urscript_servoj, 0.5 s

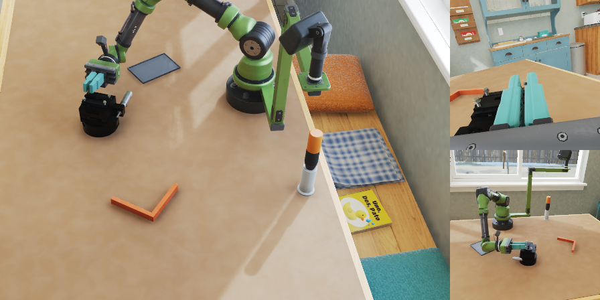R joints 31 60 16 95 55 103 -7, 500 59 122, 37 91 16, 93 -38 1, 8. Camera 364 1585 1354, -13 -70 -70, -99 14 4
servoj([0.5416, 1.0492, 0.2863, 1.6584, 0.9564, 1.8039, -0.1192])
rq_move(232)

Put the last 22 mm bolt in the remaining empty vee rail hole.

servoj([0.5428, 1.0513, 0.2861, 1.6580, 0.9553, 1.8041, -0.1212])
rq_move(192)
